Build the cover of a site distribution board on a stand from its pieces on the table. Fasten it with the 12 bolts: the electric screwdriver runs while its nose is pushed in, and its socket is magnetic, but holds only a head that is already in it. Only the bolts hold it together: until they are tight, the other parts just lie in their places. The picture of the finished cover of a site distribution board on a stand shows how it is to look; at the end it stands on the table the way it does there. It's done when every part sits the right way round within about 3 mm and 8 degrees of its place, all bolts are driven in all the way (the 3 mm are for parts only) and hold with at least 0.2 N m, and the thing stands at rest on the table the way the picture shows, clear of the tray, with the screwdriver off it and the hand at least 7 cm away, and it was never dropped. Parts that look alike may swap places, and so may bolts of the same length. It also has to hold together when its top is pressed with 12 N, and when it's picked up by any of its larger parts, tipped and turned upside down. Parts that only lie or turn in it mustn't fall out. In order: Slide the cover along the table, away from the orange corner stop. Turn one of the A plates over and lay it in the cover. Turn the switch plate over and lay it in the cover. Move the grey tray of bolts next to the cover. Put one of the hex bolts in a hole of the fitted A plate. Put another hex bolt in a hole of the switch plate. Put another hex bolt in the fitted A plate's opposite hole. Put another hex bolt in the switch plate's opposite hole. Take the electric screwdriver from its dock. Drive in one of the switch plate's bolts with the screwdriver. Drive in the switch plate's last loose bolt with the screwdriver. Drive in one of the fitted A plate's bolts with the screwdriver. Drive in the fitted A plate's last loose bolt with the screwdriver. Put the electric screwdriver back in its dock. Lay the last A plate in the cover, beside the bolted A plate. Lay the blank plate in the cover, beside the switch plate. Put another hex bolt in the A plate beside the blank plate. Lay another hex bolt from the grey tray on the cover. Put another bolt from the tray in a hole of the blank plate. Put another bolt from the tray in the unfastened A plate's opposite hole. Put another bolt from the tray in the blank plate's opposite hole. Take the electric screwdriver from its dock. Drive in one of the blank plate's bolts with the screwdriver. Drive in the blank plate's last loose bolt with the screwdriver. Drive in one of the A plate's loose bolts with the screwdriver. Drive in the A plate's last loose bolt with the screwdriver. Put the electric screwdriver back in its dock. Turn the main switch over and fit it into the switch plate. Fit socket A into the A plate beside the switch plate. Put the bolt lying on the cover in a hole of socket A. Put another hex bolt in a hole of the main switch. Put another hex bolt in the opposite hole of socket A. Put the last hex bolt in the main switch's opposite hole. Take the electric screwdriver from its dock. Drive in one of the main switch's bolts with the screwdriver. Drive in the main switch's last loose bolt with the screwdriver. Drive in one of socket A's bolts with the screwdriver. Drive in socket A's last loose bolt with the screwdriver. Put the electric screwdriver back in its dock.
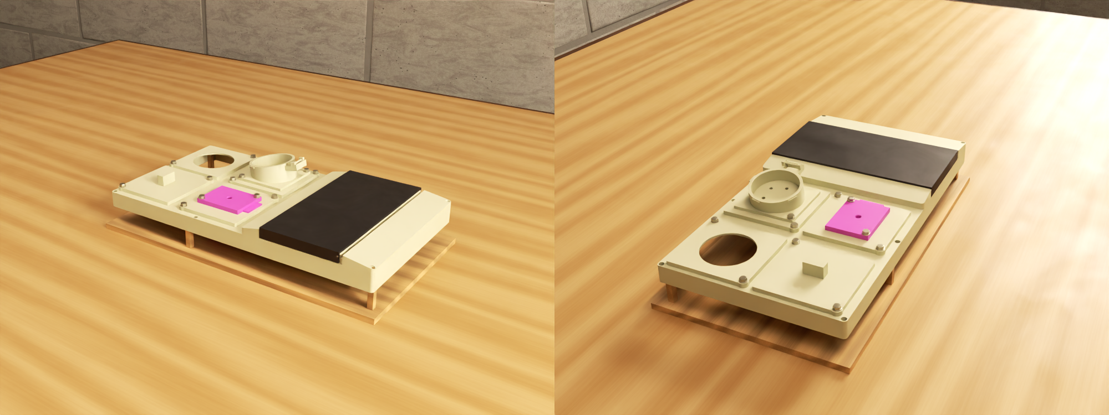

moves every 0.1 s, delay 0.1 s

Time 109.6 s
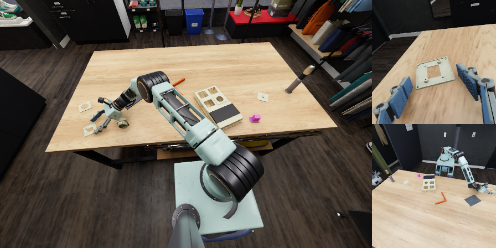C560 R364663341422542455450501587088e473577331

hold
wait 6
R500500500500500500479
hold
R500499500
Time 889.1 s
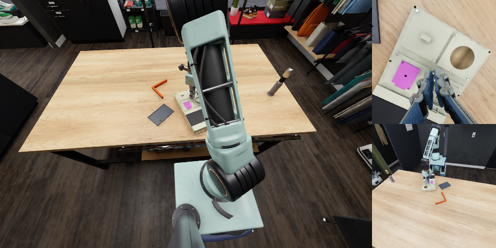C560 R512647387501600500537500593005e505520319

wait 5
R501499499
R500498499
R500498499
hold
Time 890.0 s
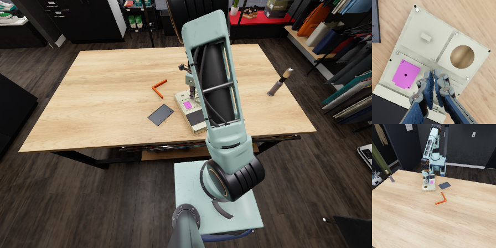C560 R512647386501600499537500593005e505520319

R500501500
R500502500
R500502500
R500502500
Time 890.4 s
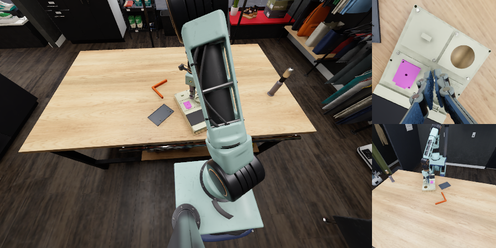C560 R512647386501600499537500593005e505520319

R500503500
R500503500
R501503500
R501503500
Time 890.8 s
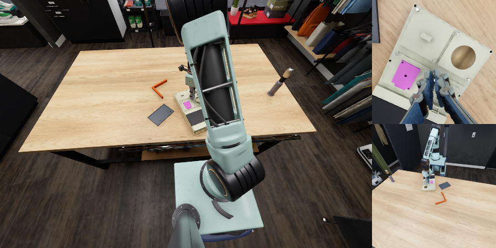C560 R512648386501600499537500593005e505520319

R500502500
hold
R500500500
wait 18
R500500500500500500514
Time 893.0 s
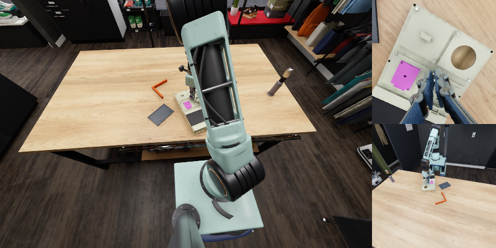C560 R512649386501600499537500593005e505520320

R500500500499500500505
hold
hold
hold
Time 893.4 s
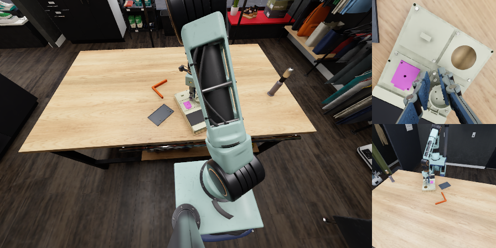C560 R512649386501600499537501593020e505521320

hold
hold
hold
hold
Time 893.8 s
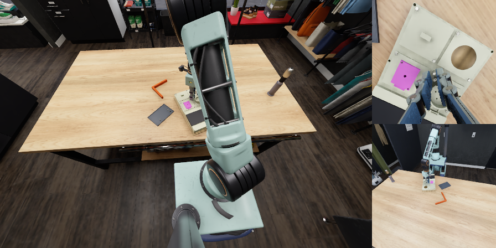C560 R512649386501600499537501593011e505521320

R500497500
R500493500
R500489500
R499487499500500500507
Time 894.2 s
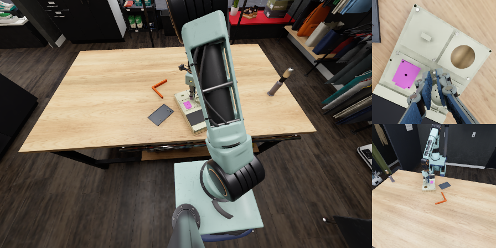C560 R512647386501600499537501593011e505520319

R499487499
R500490499500500500509
R500494500
R500496501
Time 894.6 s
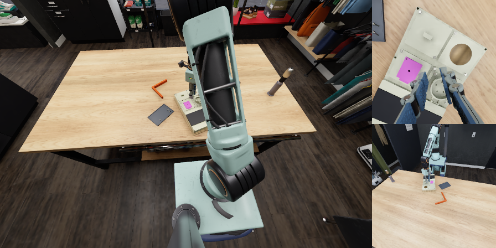C560 R512642386501600499537501593025e506518317

hold
hold
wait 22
R499498499500499500500
R498496499500498500504
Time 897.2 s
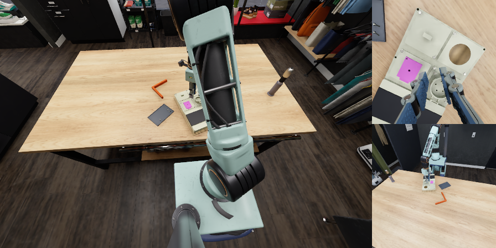C560 R512641386501600499537501593026e506517316

R493496496500491500500
R487498492500483500500
R479501487500474500500
R474505484500467500500
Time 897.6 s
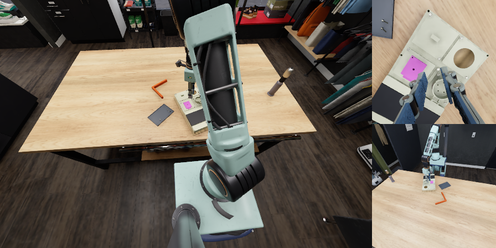C560 R509640384501600499524501597030e506516314

R472508482500465501500
R472509482500463501500
R472508482500463500500
R472507482500464500504
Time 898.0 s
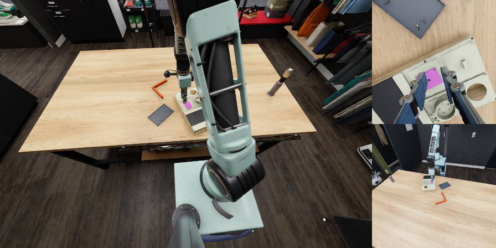C560 R497643377501600500471500596030e506514311

R470507481500463500500
R471508481499464500500
R470509482499463500500
R470510483499463500500
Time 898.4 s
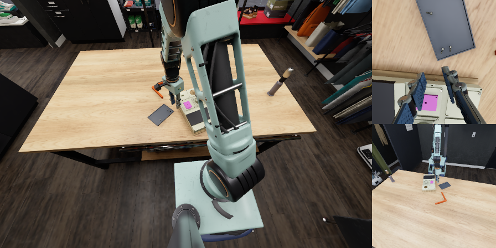C560 R484646369501600500425501567034e504513310

R471509483500464501500
R471508482500463501500
R472508482500463500503
R472509483500465500503
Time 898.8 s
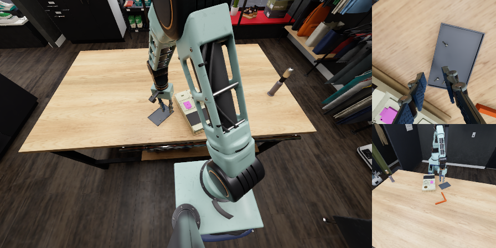C560 R471650361501600501401501516034e502515310

R478511486500472500494
R484513489500480500500
R491513494499489501500
R496510498499496501500
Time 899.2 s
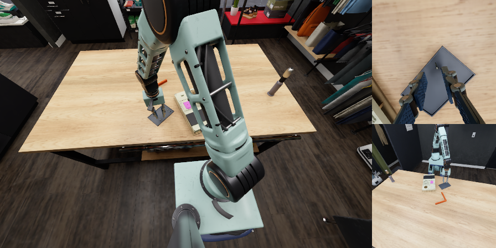C560 R461655355501600501404501473032e498517312

R500506500500499500500
hold
hold
hold
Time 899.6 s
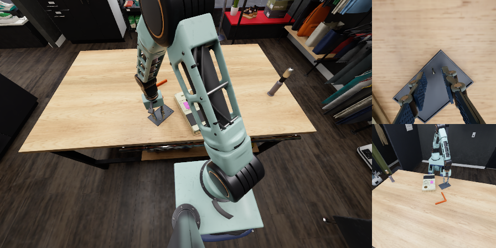C560 R460658354501600500405501469032e497519313

hold
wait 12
R500500500500500500490
R500501500
R499503500500500500479
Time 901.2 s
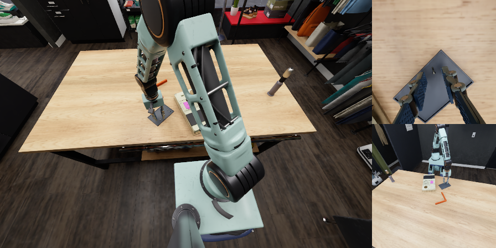C560 R460658354501600500405501469029e497519313

R499504501
R500504501
R500503501
R500503500
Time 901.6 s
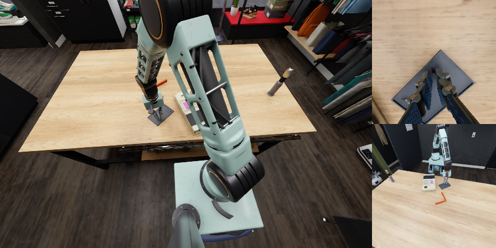C560 R460659354501600500405501469011e497520314

R500503500
R500504500
R500504500
R500503500
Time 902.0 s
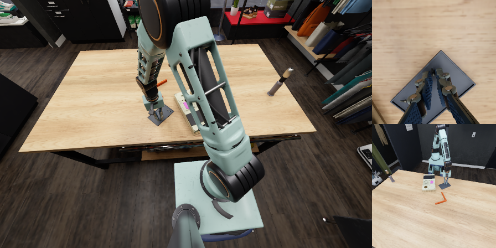C560 R460661354501600500405501469011e496521315

R500503500
R500500500
hold
hold
hold
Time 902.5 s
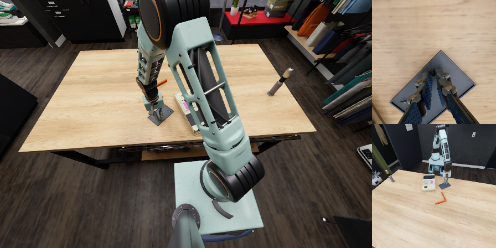C560 R460661354501600501405501469011e496521315

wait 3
R500500500500500500497
hold
R500500500500500501500
R500500500500500501497
hold
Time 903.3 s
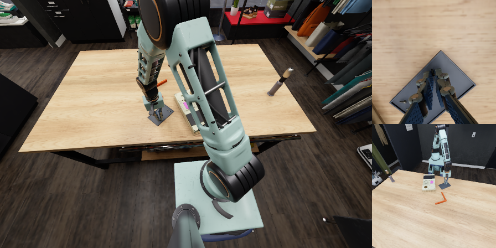C560 R460661354500600501405500469007e496521315

hold
hold
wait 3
R500499500
R501496500
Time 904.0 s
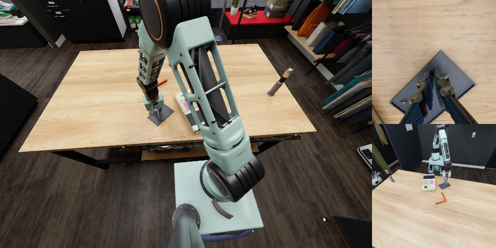C560 R460661354500600501405500469006e496521315

R502492500500499500500
R505483500500496500500
R508473499500492500500
R514465499500487500500
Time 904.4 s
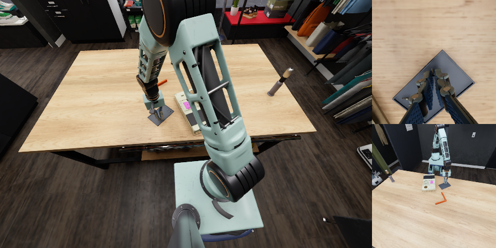C560 R460659354500600500405500468006e499518313

R520463499500483499500
R526466498499478499500
R531472497499473500500
R536483498500469500500
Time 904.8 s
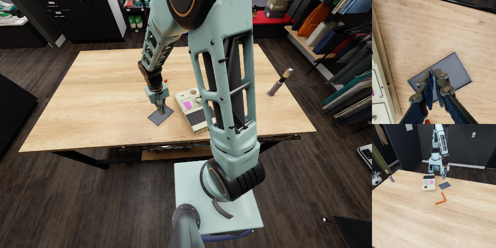C560 R469642353500600501418500443006e510509306

R537492499500466500500
R538498500499465499500
R539501499499464499500
R538505498500465500500
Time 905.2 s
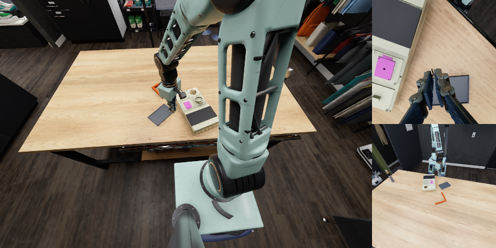C560 R485637353499600500455500411006e522504302

R537510497500466500500
R535515496500468499500
R531517497500471499500
R523514498500477499500
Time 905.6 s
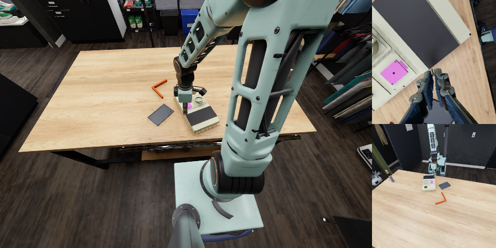C560 R501641351499600500505500400006e530504302

R518511498500483500500
R510507499500491500500
R503504500
R500503500
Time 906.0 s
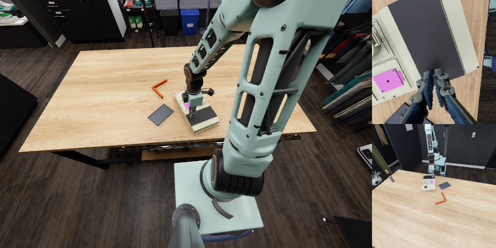C560 R509646350499600499530500404006e534505304

R500501500
hold
hold
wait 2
R500502500
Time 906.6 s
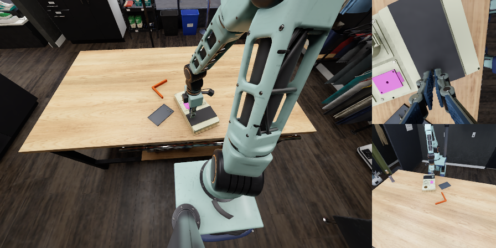C560 R509647350499600499530500405006e534505305

R500503500
R500503500
R500503500
R500503500
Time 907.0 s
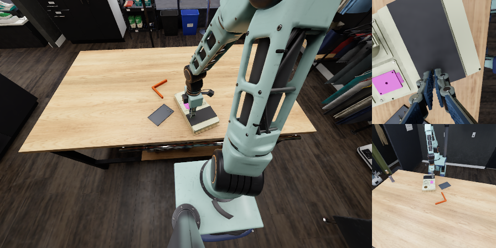C560 R509648350499600499530500405006e534506306

R500503500
R500503500
R500500500
hold
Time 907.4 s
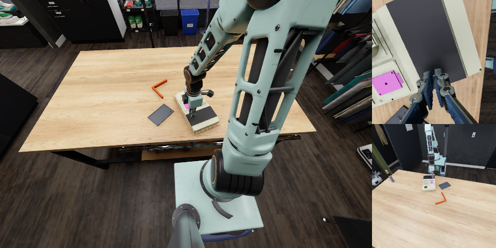C560 R509648351499600500530500405006e534506307

hold
hold
hold
hold
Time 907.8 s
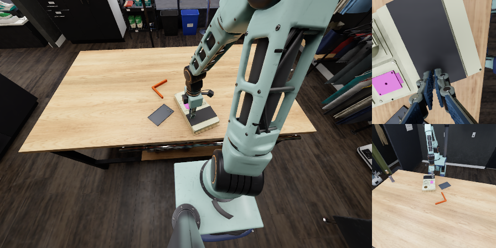C560 R509648350499600499530500405006e534506306

hold
R500500500500500500505
hold
hold
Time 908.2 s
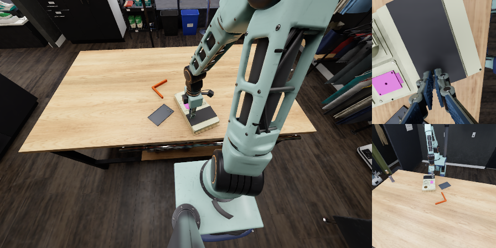C560 R509648350499600499530500405011e534506306

hold
hold
R500498500500499499500
R500496500501499497500
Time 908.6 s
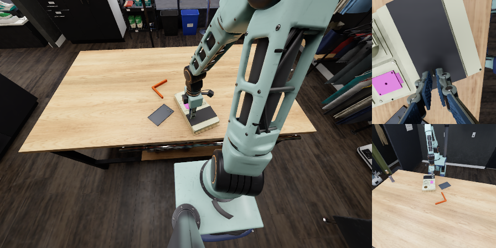C560 R509648350499600499530500405011e534506306

R499495500504500489500
R498495499506500481506
R497497499508500474500e458505502
R498499499510500469513
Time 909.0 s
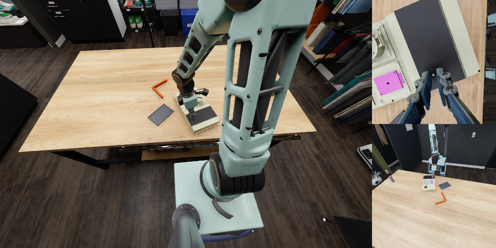C560 R509646350519598506531499405018e525505304

R498501500512500466500
R497500500513500464504
R497500500513500463500
R497499500512499464500
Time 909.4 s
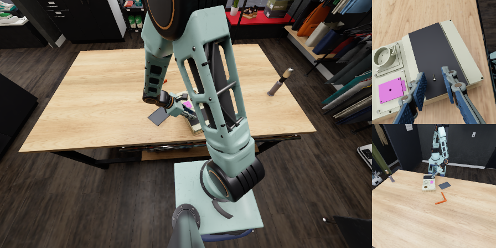C560 R509646350564574520530500405031e501515310

R497499499512499464500
R497499499511499467500
R497500499509500475500
R498500500506500484500
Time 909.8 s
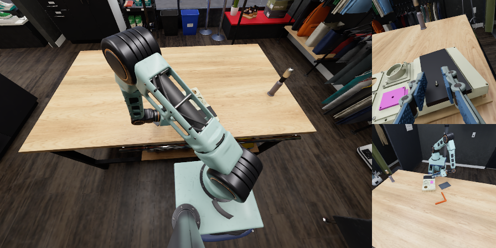C560 R508646350589535529531500405032e473539314

R500500500503499492500
R500500500500499497500
R500500499
R500501499500500500500
